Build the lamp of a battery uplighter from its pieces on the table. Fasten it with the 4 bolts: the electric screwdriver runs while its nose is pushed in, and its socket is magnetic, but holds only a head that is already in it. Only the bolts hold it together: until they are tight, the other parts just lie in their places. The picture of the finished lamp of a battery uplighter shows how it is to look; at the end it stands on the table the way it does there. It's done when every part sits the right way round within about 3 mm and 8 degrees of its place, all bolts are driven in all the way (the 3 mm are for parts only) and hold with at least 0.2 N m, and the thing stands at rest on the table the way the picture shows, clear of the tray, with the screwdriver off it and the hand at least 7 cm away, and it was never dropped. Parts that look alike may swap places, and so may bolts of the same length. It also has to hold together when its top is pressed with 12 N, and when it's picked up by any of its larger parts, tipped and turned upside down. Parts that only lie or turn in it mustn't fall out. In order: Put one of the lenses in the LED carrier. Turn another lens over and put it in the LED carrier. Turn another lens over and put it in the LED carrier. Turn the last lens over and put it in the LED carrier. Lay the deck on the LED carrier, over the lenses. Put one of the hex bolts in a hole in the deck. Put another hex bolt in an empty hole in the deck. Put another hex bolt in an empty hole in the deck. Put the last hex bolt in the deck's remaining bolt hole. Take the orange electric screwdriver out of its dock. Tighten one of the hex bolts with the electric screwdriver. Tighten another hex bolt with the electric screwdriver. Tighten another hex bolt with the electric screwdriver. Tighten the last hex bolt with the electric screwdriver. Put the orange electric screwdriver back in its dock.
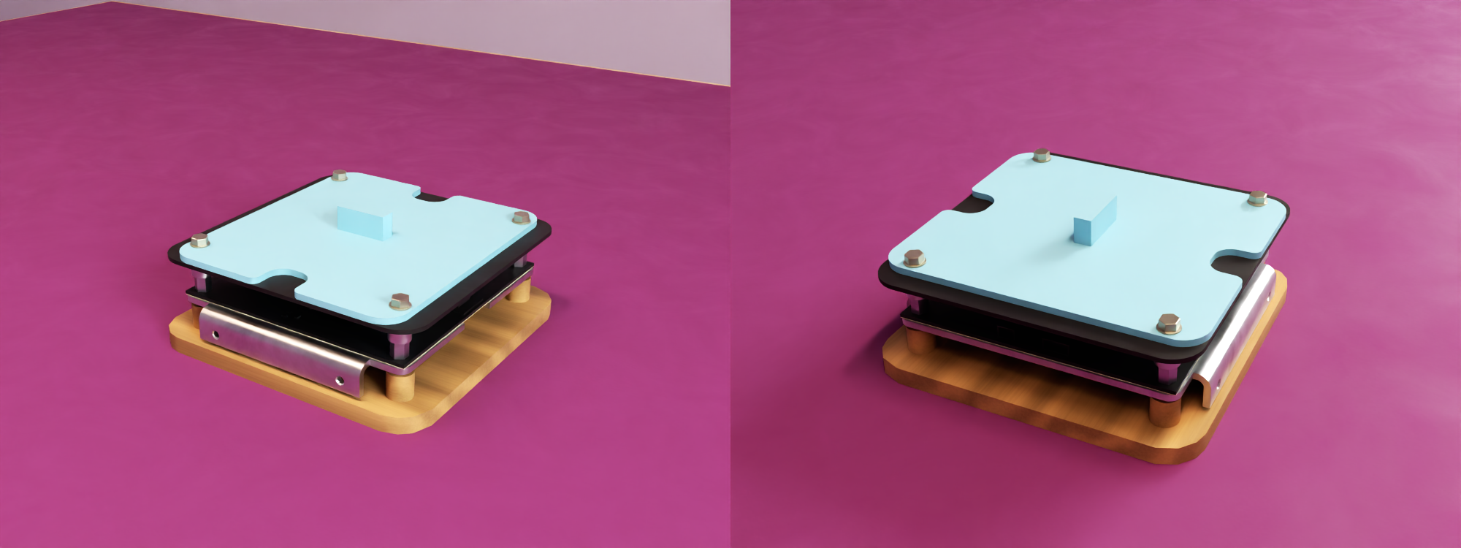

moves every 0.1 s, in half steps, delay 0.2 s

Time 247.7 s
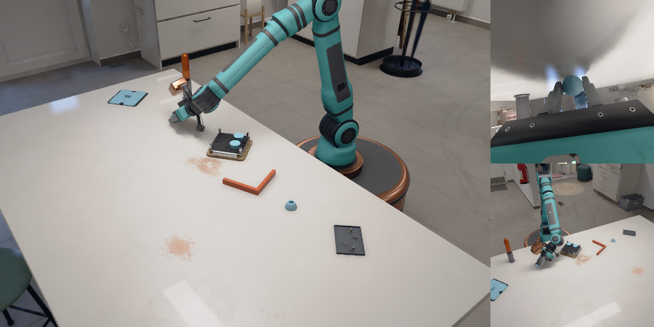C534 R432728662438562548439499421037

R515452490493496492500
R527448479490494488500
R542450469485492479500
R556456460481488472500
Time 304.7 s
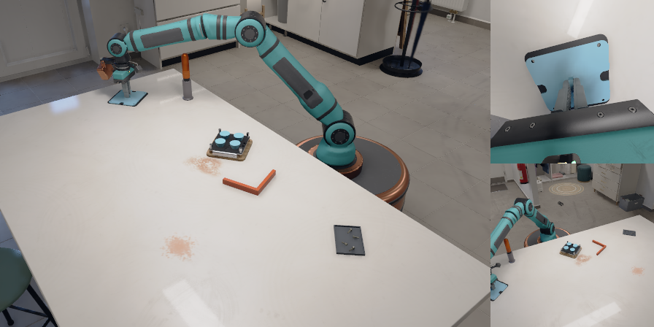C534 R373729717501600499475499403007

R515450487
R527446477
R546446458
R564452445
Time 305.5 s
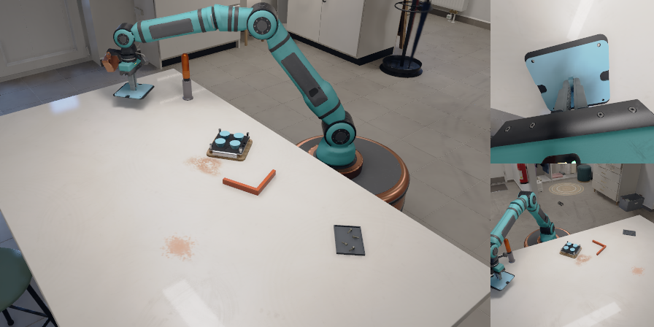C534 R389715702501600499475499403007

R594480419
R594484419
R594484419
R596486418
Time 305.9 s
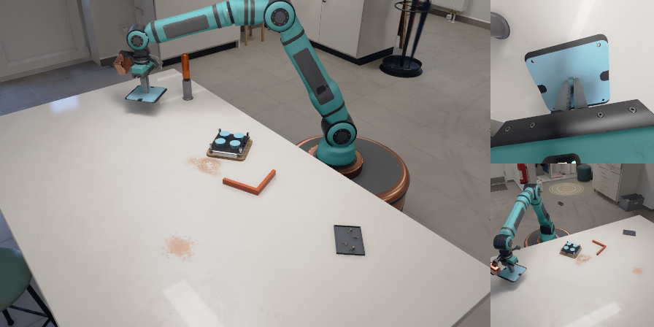C534 R406712688500600499475499403007

R596486418
R594488419
R591488419
R590488420
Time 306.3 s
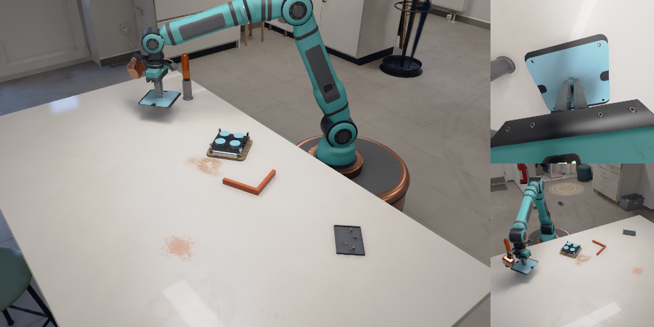C534 R420710675500600499475499403007

R588490422
R590492420
R591492419
R591492419
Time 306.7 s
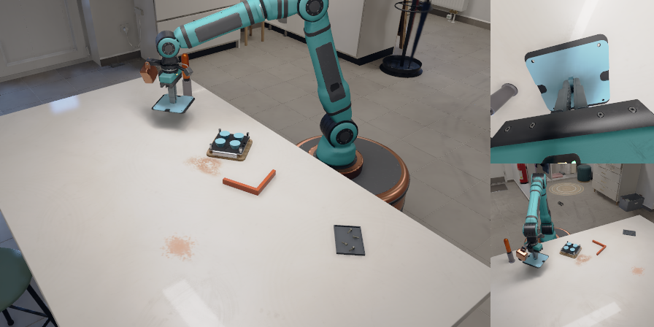C534 R438709659500600499475499403007

R591492419
R593494418
R596494418500498500500
R594496419
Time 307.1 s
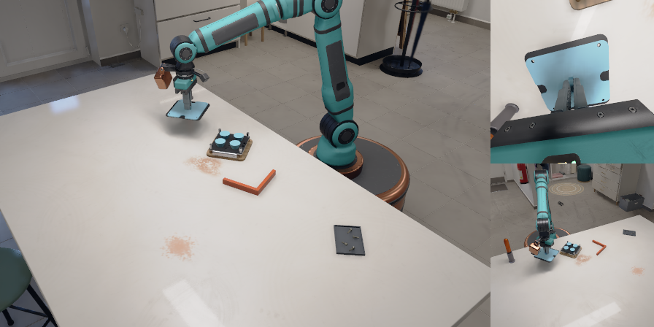C534 R454708644500600499475499403007

R594498422
R592500423
R592502423
R591506425
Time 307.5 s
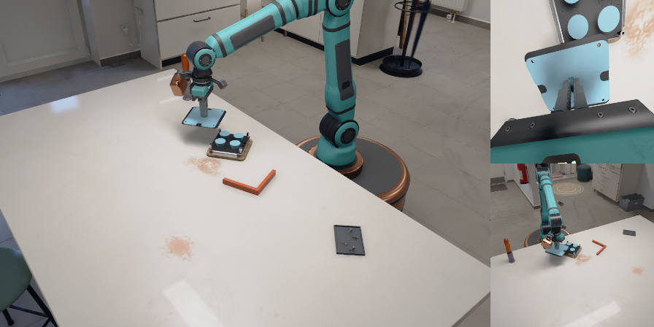C534 R469708631500600500476500403007

R585512427
R574518436
R556522449
R539524466
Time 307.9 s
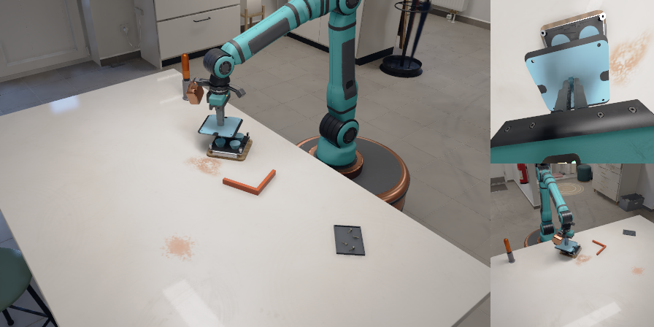C534 R486711617500600500476500403007

R521520482
R508514493
R503506500
R501502502
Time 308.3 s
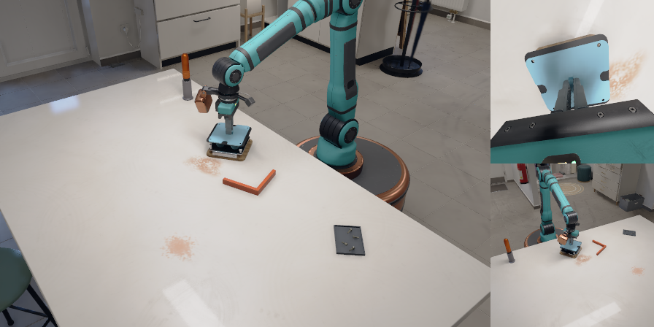C534 R489715613500600499476499403007

hold
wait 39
R500502503
R501506504
R501508504
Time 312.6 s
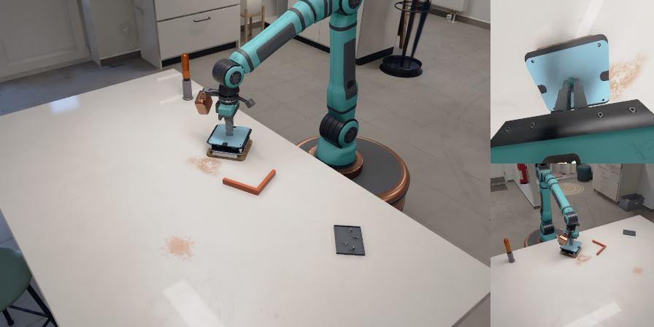C534 R489716613500600499476499403007

R501506504
R500504503
R500502503
R501502502
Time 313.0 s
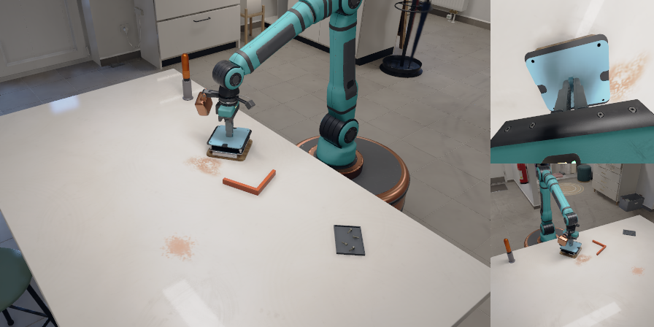C534 R489718613500600499476499403007

R501502502
R501502502
R501502502
R501504502
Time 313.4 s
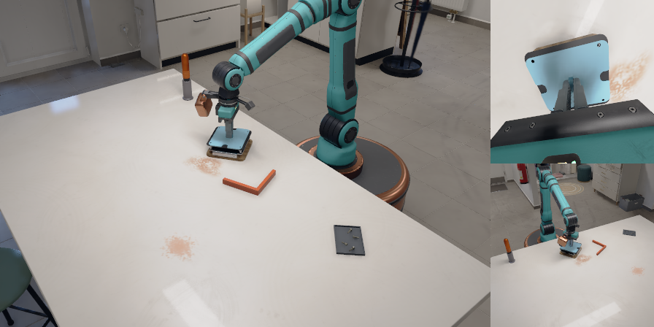C534 R489718613500600499476499403007

R501496502
hold
hold
hold
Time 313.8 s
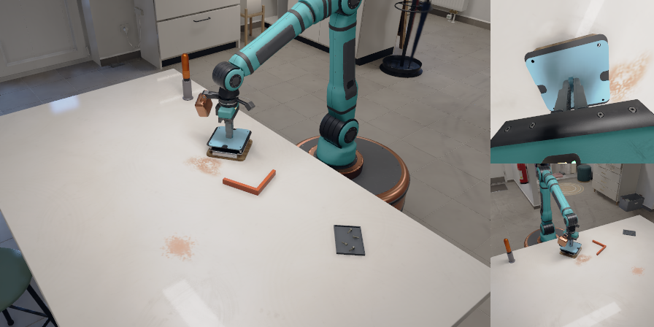C534 R489718613500600499476499403007

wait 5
R501498502
R498500501
hold
R500502500
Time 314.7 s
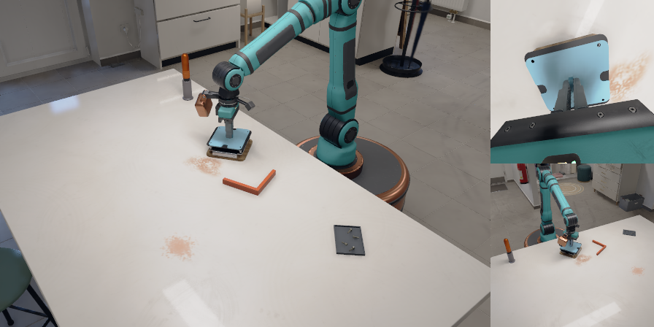C534 R489718613500600499476499403007

hold
R504500499
hold
R506500500
R505500503
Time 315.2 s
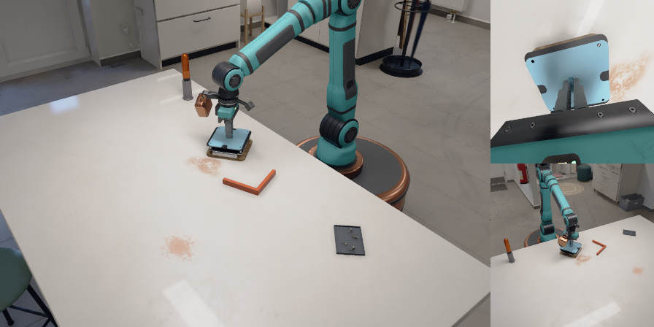C534 R489718613500600499476499403007

R505500506
hold
R502500506
R500500506
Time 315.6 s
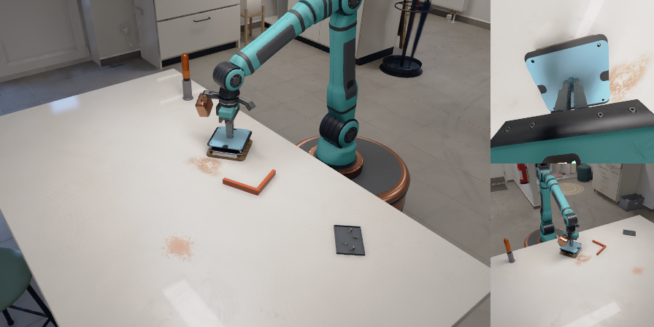C534 R490718614500600499476499403007

R498500504
R497500503
hold
R497500500
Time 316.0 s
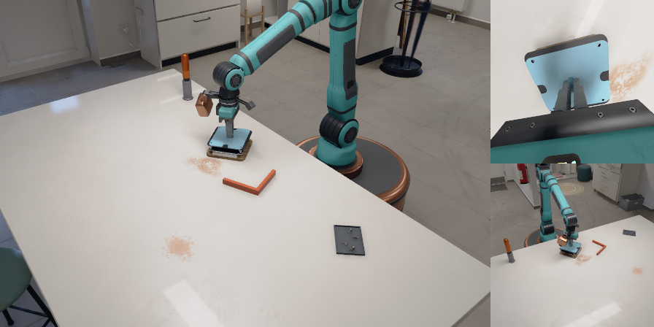C534 R489719614501600499476499403007

hold
R499500498
R502500499
R503500497
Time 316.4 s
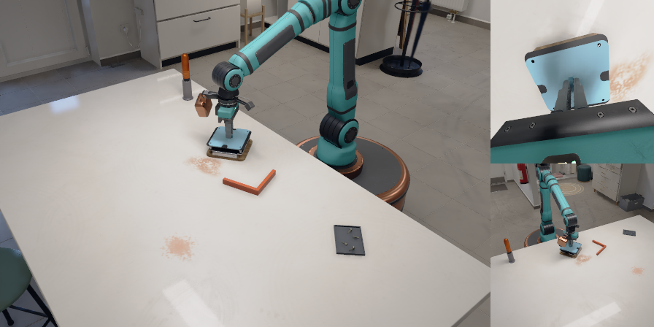C534 R489719614501600499476499403007

hold
R504500499
R503498503
hold
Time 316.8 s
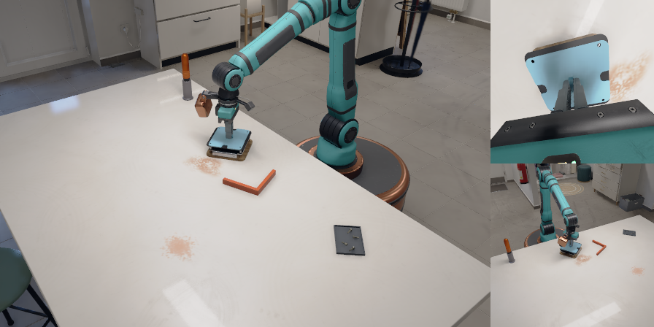C534 R489719613500600499476499403007

R501500504
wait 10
R503500503
hold
hold
R503500503
hold
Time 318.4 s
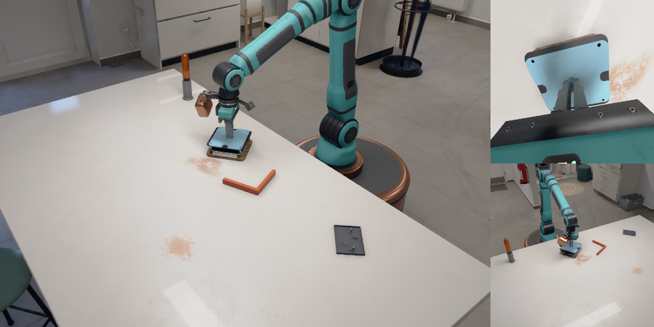C534 R489719614500600499476499403007

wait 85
R501500502500500500517
hold
hold
hold
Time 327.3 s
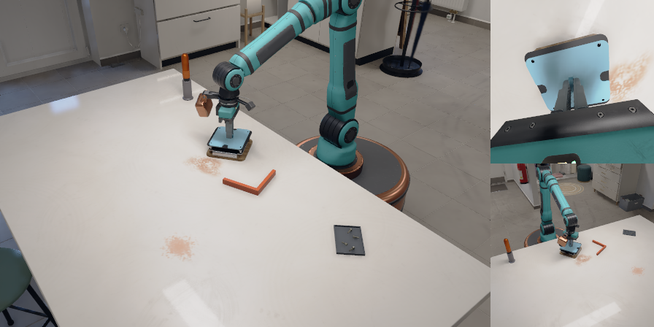C534 R489719614500600499476499403021

hold
R501494504
R503486503
R503474500
R509462492500498500500
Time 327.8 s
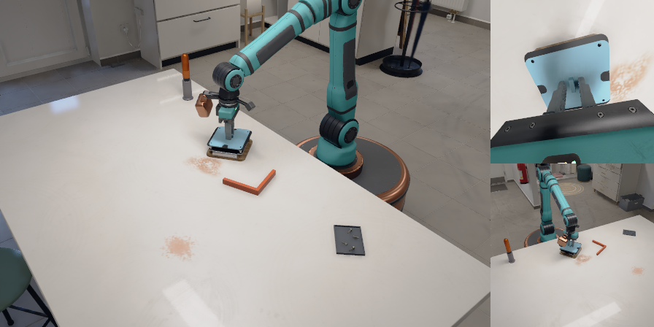C534 R489718614500600499476499403024

R516452479500494500500
R527448461500490500491
R541454441500486500500
R553462423500484500500
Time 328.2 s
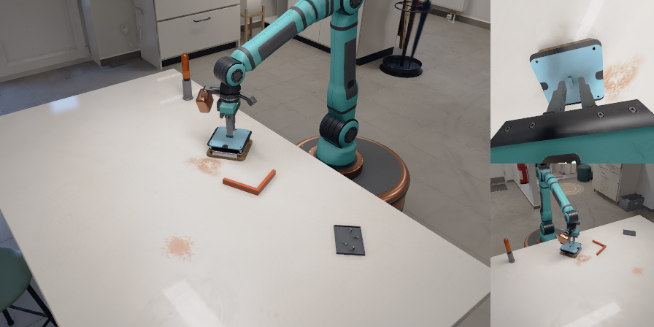C534 R492711610500600499479500402019

R565472413500480500500
R570478406500478500500
R573482403499478498500
R573486401499478498500
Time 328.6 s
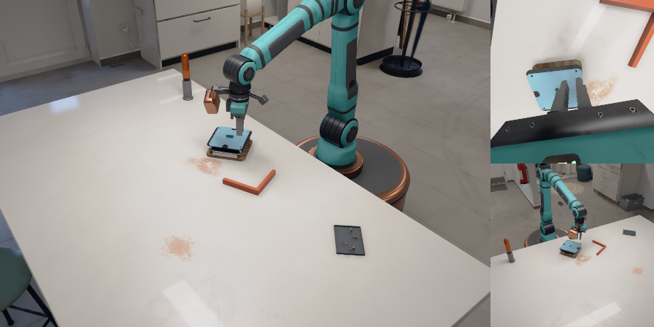C534 R502706595500600500490500400015

R570486400499478498500
R571488402499476498500
R570490403499476498500
R573492403497478500500
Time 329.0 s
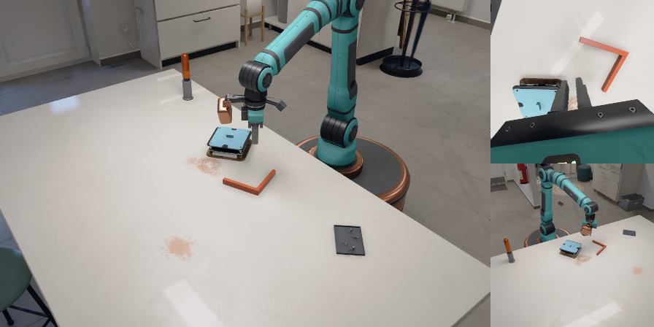C534 R514703577500600500504500400015

R571494402497478500500
R574492402499478498500
R573492403499478498500
R571494402499478498500
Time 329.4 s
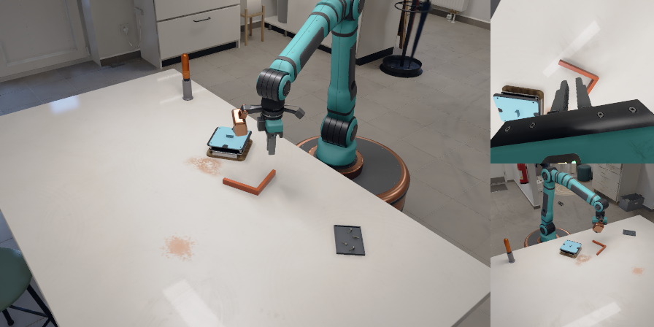C534 R529702557500600500520500402015

R570494403499478498500
R569496402499478498500
R569498402499478498500
R569500402499478498500
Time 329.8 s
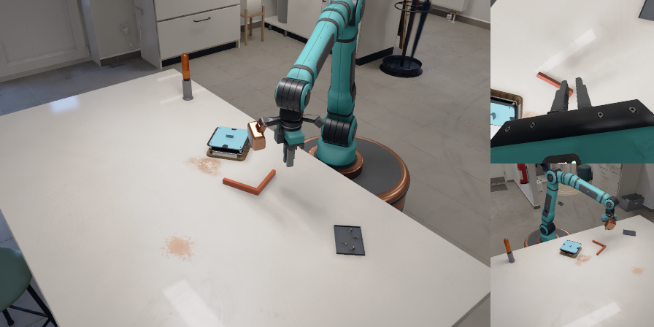C534 R539702542501600500532500405015

R569500402500476500500
R569500402498476501500
R568502405497478500500
R567504406499478498500
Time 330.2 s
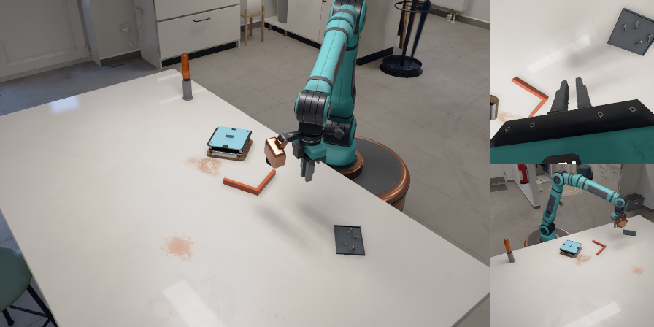C534 R551702524500600501545500411015

R568504407499478498500
R568506405499478498500
R568512407499478498500
R563518414499480498500
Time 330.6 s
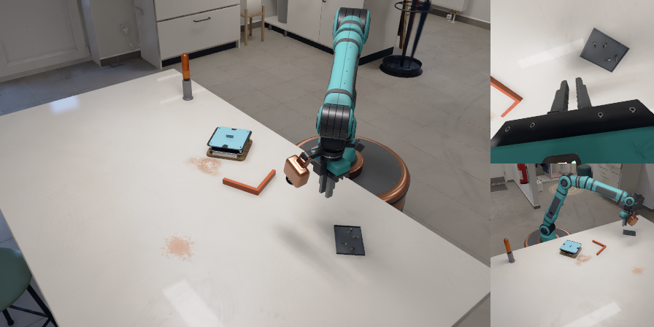C534 R565704504501600500559500419015

R551522430500484500500
R536518450498490501500
R522514473497494500500
R514510488
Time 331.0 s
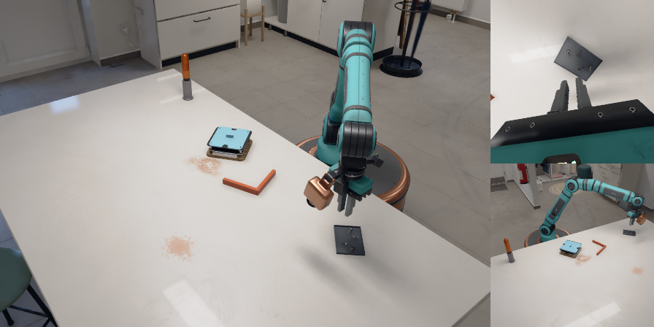C534 R573708492500600501566500425015

hold
R503500500500500500500
hold
hold
